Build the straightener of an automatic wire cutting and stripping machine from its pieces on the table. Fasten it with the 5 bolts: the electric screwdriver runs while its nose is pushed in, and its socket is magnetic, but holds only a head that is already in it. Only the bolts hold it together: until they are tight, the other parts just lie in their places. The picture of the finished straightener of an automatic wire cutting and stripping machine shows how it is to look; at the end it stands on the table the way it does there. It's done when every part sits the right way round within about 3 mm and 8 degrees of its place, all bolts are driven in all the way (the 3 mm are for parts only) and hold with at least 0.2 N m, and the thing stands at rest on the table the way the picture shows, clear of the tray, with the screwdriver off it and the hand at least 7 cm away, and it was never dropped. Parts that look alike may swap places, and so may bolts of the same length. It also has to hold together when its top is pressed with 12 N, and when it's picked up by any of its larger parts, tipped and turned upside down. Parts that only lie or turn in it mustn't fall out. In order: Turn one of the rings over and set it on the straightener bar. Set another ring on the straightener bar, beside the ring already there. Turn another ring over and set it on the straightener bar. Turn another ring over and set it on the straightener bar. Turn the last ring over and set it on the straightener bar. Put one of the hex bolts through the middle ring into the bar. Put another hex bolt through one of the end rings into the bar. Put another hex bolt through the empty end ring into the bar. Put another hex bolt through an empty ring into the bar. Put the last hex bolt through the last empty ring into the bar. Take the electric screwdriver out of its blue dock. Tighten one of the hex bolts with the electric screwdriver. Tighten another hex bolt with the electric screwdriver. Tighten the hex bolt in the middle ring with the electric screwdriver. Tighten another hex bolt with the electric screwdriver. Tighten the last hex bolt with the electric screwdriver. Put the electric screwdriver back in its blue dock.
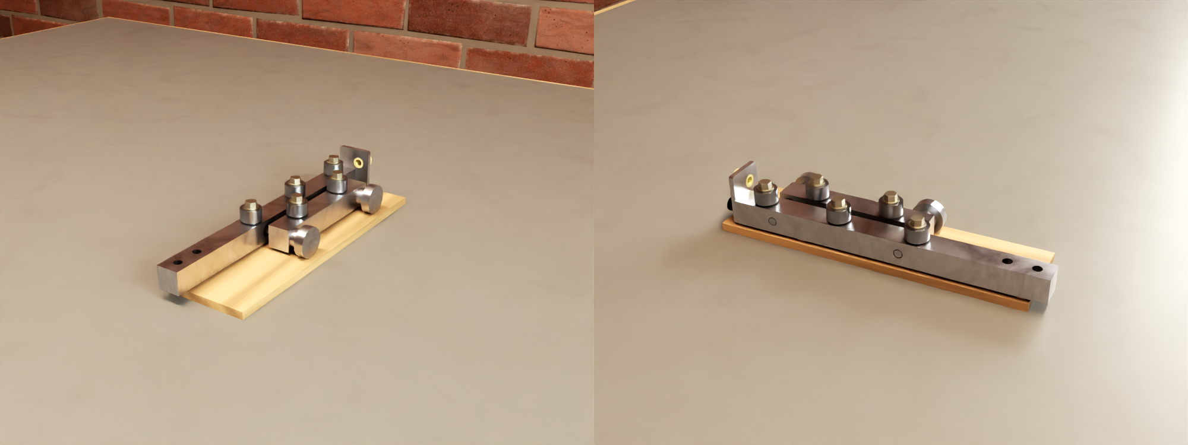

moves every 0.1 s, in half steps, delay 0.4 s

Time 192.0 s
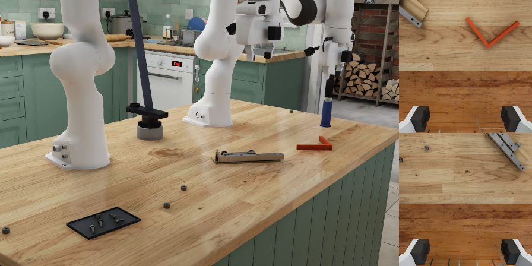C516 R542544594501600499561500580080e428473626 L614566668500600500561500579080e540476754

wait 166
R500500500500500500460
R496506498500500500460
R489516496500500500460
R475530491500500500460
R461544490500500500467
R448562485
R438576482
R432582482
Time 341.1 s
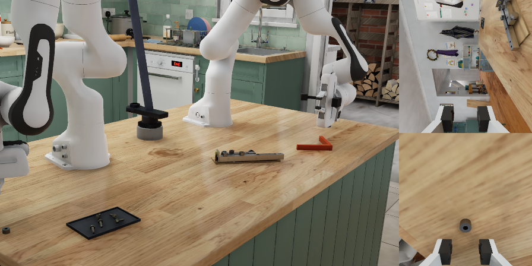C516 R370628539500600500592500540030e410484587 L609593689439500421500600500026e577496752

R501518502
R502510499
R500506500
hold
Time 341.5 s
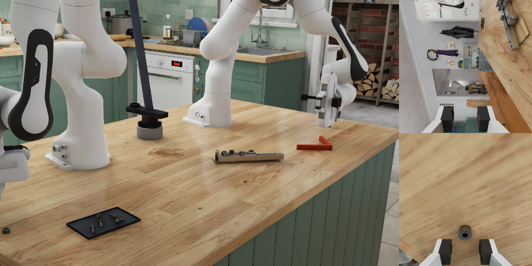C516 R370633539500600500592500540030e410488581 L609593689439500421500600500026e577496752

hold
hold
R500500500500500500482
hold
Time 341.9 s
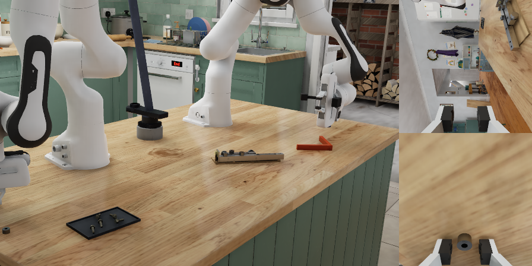C516 R371635539500600500592500540030e410489580 L609593689439500421500600500026e577496752

hold
hold
hold
hold
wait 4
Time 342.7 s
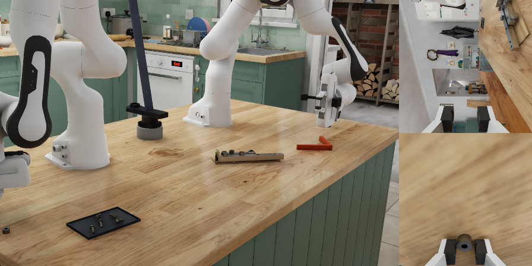C516 R371635539500600500592500540016e409489580 L609593689439500421500600500026e577496752

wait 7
L499500498500500500505
R500490500 L491500495
R503478500 L481500489
R508460501500500497500 L464500480500500500497
R520452502502498496500 L447498468
R534448504504496492500 L427498458
R552452508507494487500 L415498452
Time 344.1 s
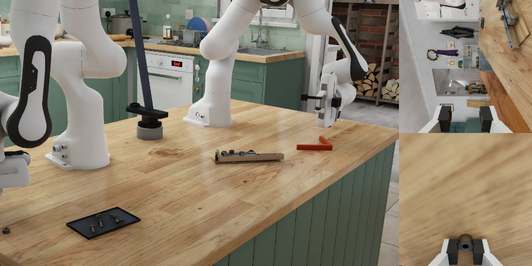C516 R371634539500600500592500540015e410487582 L608593689439500421500600500031e576496751

R565456512509494483500 L409498449
R577460514510494480500 L408498450
R591464515513492477500 L409498452
R602466520513490475500 L409498449
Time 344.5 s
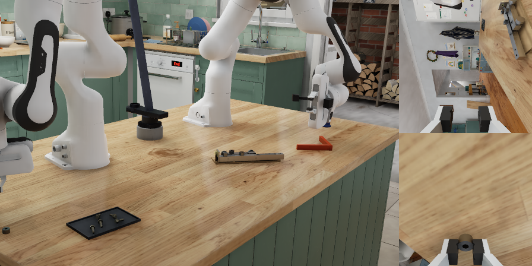C516 R376624540505600501591495542015e412480594 L596593682439500421500600500028e570491749

R607468526513490475500 L412498449
R606472529513490475500 L412500449
R604478533516490475500 L411498451
R602482537516492475500 L408498450
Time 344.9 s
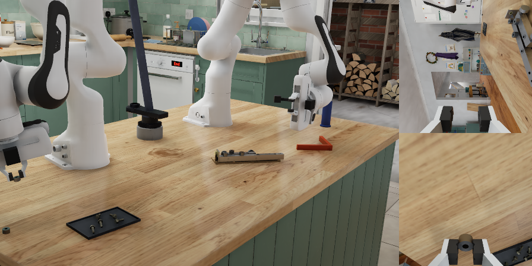C516 R393616543519598510587479545015e409475607 L577593671439499421500600500028e563487746

R602482537515492473500 L409500449
R602482537515490473500 L409502449
R602482542516490475500 L410502446
R598484548517492476500 L414500445
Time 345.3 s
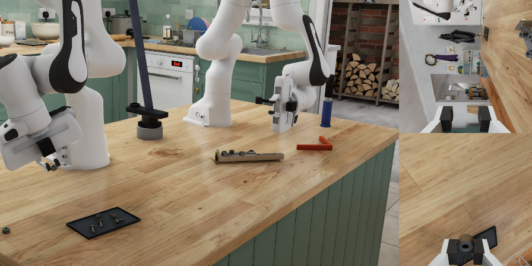C516 R415611549534592521578460548015e409473614 L558593660439500421500600500028e556485742

R596484552517492476500 L424500445
R595484553516492475500 L437498448
R593482554516492475500 L453498456
R593482554517492476500 L467498465
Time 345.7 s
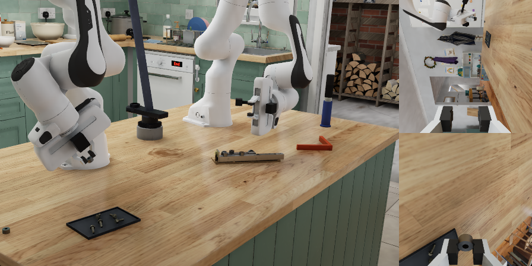C516 R434608557546583532568444547015e410473616 L541593650439500421500600500028e551485739

R593482557517490476500 L482500476
R591482558518490478500 L489500486
R591484561518492478500
R590488564518492478500 L500500497
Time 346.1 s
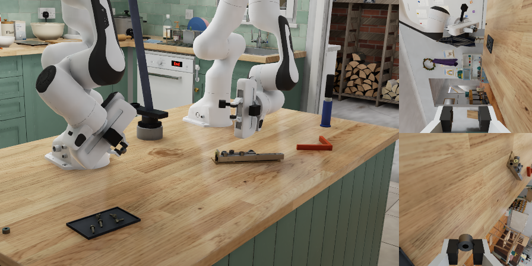C516 R453604568556570544555429544015e412472617 L527593640439500421500600500028e548486734

R589488568518492478500
R587488572521492478500
R585488573521494478500
R582490576520494480500
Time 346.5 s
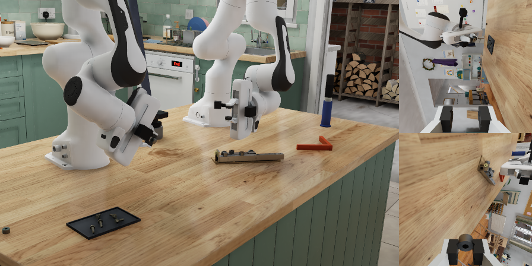C516 R475600582562553558539415536015e420473614 L524593636439500421500600500028e547487732

R578488576520494480500
R574488579521492481500
R573488580522492480500
R570488583521492481500
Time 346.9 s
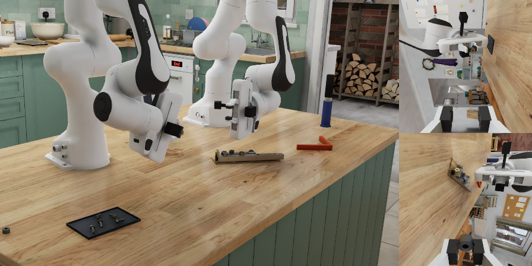C516 R493598598565534568523406525015e429475611 L524593636439500421500600500028e547487732

R564490579519494482500
R558492574516496485500
R546494558513498490500
R533496543506500495500
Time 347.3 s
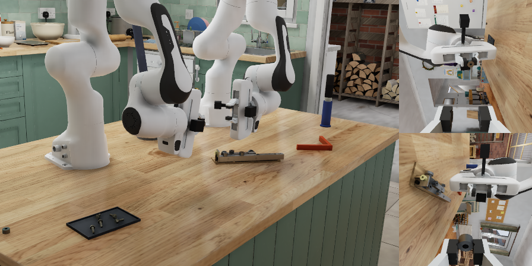C516 R506595612563517576511401513015e437478609 L524593636439500421500600500028e547487732

R521498527
R514500517
R506500508
hold
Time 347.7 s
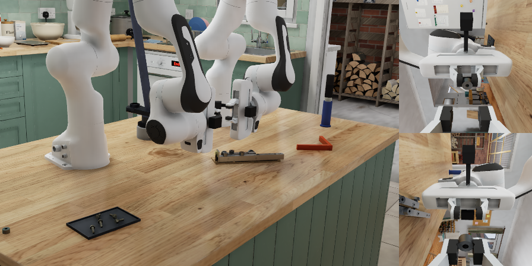C516 R519593629560501580500400501015e447482609 L524593636439500421500600500028e547487732

hold
hold
hold
hold
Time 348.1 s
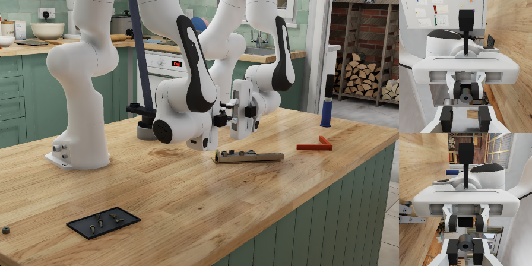C516 R521593632561500579500400500015e448482610 L525593636439500421500600500028e547487732

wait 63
L498500497
L493504491
L487504487
L486502485
L489500486
L491500489
hold
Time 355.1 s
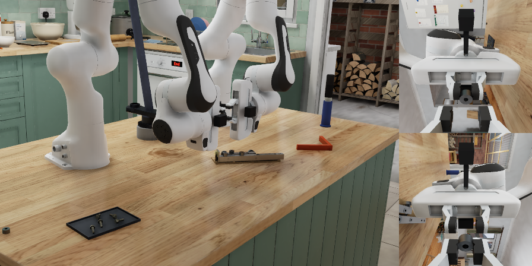C516 R521593632561500579500400501015e448482610 L524593635439500421500600500028e547487731

L498500497
hold
hold
L500498500500500500484
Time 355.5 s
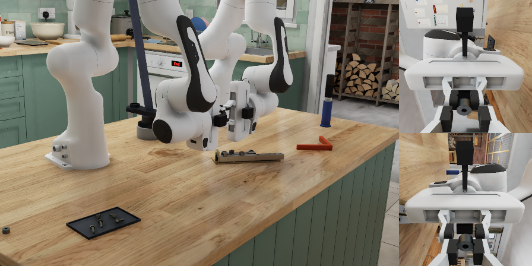C516 R521593632561500579500400501015e448482610 L522593633439500421500600500028e547488730

hold
hold
hold
L501502502
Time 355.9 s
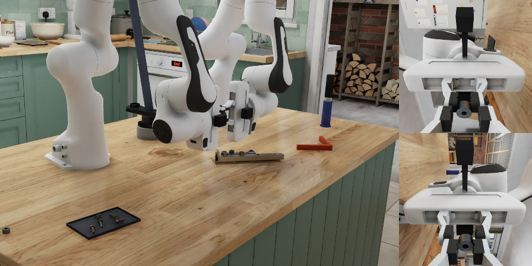C516 R521593632561500579500400501015e448482610 L521593632439500421500600500028e547488730

hold
hold
hold
hold
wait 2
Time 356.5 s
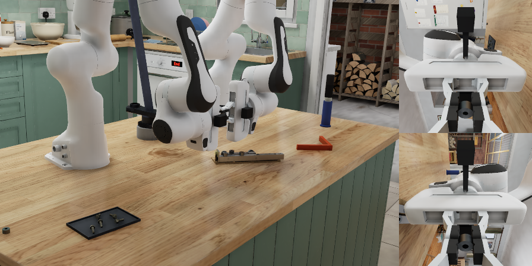C516 R521593632561500579500400501016e448482610 L521593632439500421500600500016e547488730

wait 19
R500500500500500500514
R500500500500500500510
hold
hold
R498500497 L500500500
R491500489 L505504503503502498500
R486500478498502501500 L511508507506504495500
R481498469495504504500 L515508509511508491500
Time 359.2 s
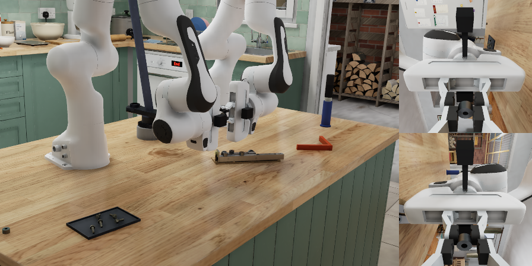C516 R521593632561500579500400501026e448482610 L521593632439500421500600500016e547488730

R482496461491508507500 L513510510516512488500
R487496454487514513500 L514512512521516481500
R492492451482520516500 L517514512523516477500
R494490447479522519500 L520514512523518477500
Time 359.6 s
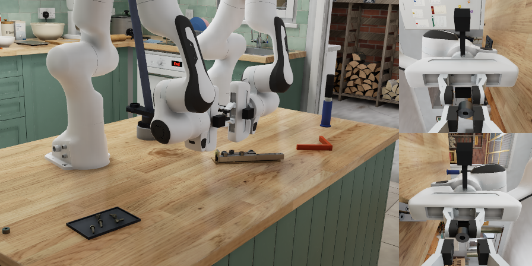C516 R520593630561501579500400501026e447482610 L523594633438503422501600502016e547488730

R496486442479522522500 L517516515523518477500
R496484440478524524500 L517516515522518476500
R496480440478524524500 L518514514520518474500
R496480442481524525500 L521516514519518472500
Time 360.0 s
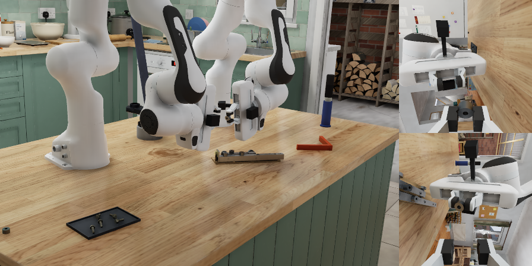C516 R517592620568513572509401510026e438477613 L526597636432520430514598515016e544486733

R497478444481524525500 L518516514519518472500
R496476442483524526500 L517518515519518472500
R494476444484524528500 L517516515518518471500
R492476445485524527500 L517516515516518472500
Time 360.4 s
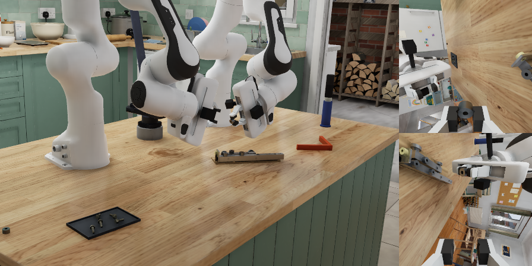C516 R515588606575537554530407522026e422472624 L530600639429545446536589528016e541484734

R489476447487524528500 L517516515516518472500
R485474445488524530500 L517518515515518470500
R481470446489524529500 L518520514514518469500
R478470449489524529500 L517522512512518470500
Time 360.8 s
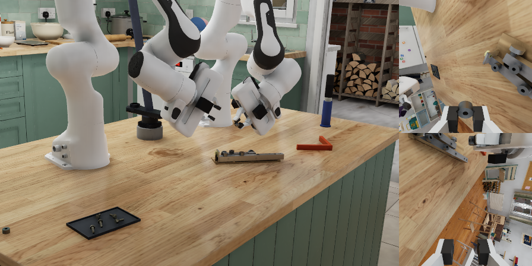C516 R514584594574557536551418525026e414471630 L534604642434566463557576533016e539483735

R475470451491524530500 L517522512512518470500
R471472454492522529500 L517522512511518469500
R468472456493522531500 L514524512510518467500
R465472459495524529500 L513526510508518468500
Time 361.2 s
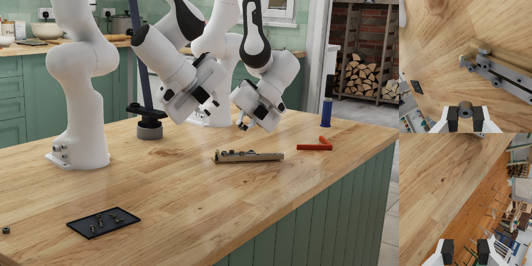C516 R510578583565573518571432519026e408472635 L538608645446582479576558531016e537483734

R462470461498524530500 L512526509508518468500
R458470462498524530500 L511526507507518467500
R454472465499522531500 L508526507505518468500
R453474469501522530500 L505524506502516470500
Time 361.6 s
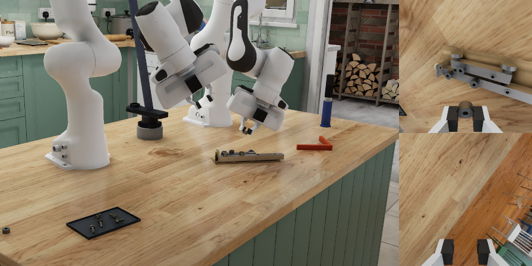C516 R505572574552585507585448511026e406472641 L541612647462592490588540525016e535483732

R451474470503524530500 L504522505503514475500
R449474474503524530500 L501518504502512480500
R450476478504522528500 L501516504502508486500
R456478483506518523500 L501512502499504493500
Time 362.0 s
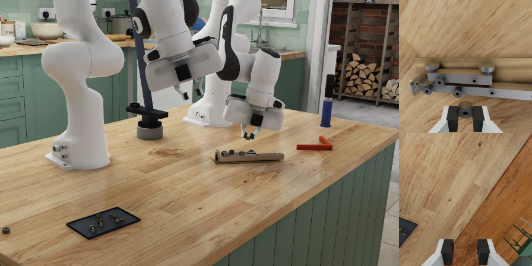C516 R496566566532595498595468495026e407474649 L544617649483599498598517514016e532485729

R462480487506514518500 L501510502500502497500
R465484491504508512500
R472488494502504506500
R485496497 L500500500
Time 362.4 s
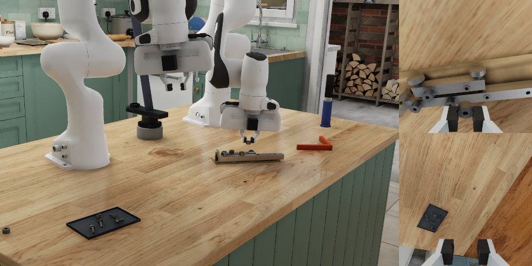C516 R485561561510599496597489478026e410475653 L544621650498600500600502505016e529486727

R494500499501500502500
hold
hold
hold
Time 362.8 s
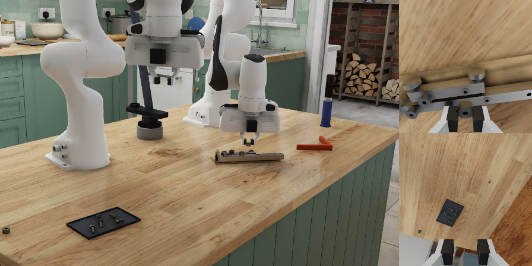C516 R477557558501600499595499470026e411475654 L545622650500600501600500504016e529487726

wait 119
L500502500
L500510500
L502518499
L502524499
L500522500
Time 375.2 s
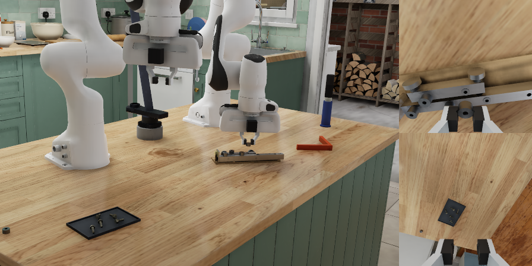C516 R477557558500600499596500470026e411475654 L545622650499600501600501505016e529487726

L498518501e493510488
L500510500499500498500
hold
hold
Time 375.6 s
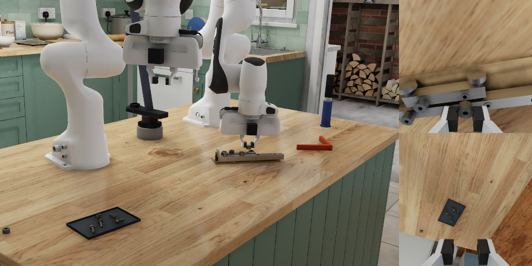C516 R477557558500600499596500470026e411475654 L545625650499600501600501505016e529488723

L500502500
L500502500500500500514
L500500500500500500508
hold
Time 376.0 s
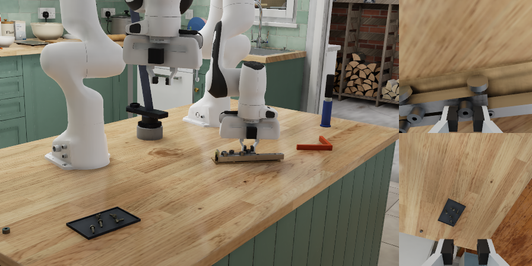C516 R477557558500600499596500470026e411475654 L545628650500600500600500505016e528490721

hold
hold
hold
hold
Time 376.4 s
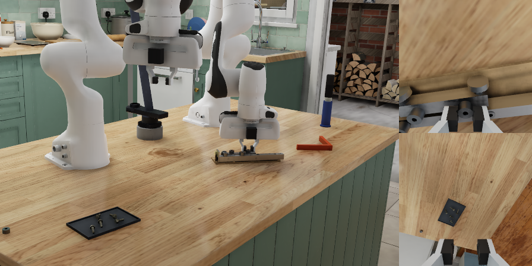C516 R477557558500600499596500470026e411475654 L545628650500600500600500505019e528490721

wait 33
R500500500500500500504
R496502498
R487506493
R471516482500498500500
R453528473500496500500
R438542462500494500500
R425548452500492500500
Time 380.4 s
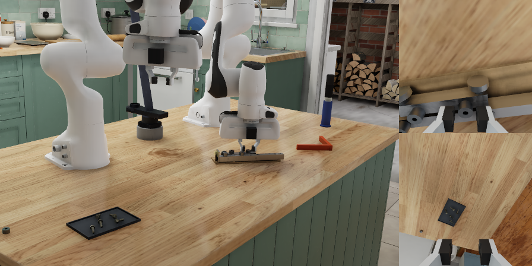C516 R477557558500600499596500470030e411475654 L545628650500600500600500505024e528490721

R417552448500492500500
R414550448498492501500
R417548448498492501500
R418548450498492501500
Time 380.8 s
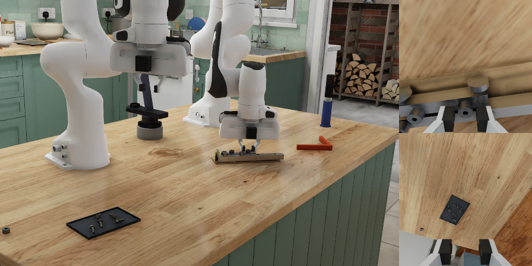C516 R466564551500600500597500474030e411474650 L545628650500600500600500505024e528490721

R417550448498492501500
R417550446498492501500
R417550446498492501500
R415550447498490501500
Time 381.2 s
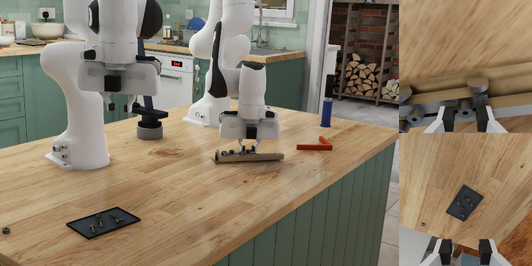C516 R448575541500600500598500480030e412472641 L545628650500600500600500505024e528490721

R415552447498490501500
R417552446497492500500
R418554447498492501500
R419558449498492501500
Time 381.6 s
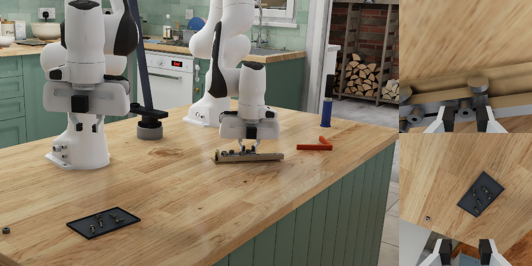C516 R433584531500600500599500486030e413471630 L545628650500600500600500505024e528490721

R425562452498492501500
R431564457498492501500
R442564462498494501500
R454564467497494500500
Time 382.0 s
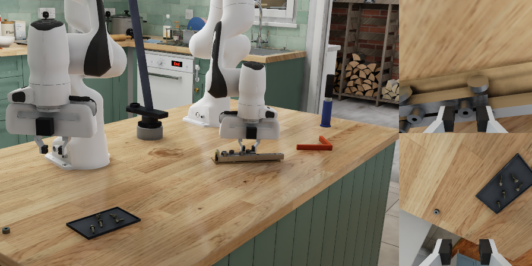C516 R413596519500600500600500494030e413474609 L545628650500600500600500505024e528490721

R463564473497494500500e485534435
R471566479498494501500
R479562486
R489556493500498500500
